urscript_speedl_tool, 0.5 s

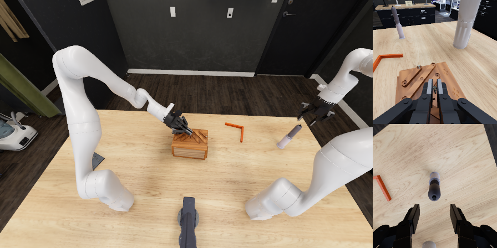R 626 552 488, 0 100 0, 84 0 -55, 50. L 8 626 468, 82 44 -37, -40 -1 -92, 6. Camera 1581, 0 77 64, 100 0 0

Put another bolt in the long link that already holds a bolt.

speedl(in_tool([0.000, 0.000, 0.000, 0.00, 0.00, 0.00]), a=5) # right
rq_move(106) # right
speedl(in_tool([0.050, -0.007, 0.161, 0.00, 0.12, 0.16]), a=5) # left
rq_move(239) # left
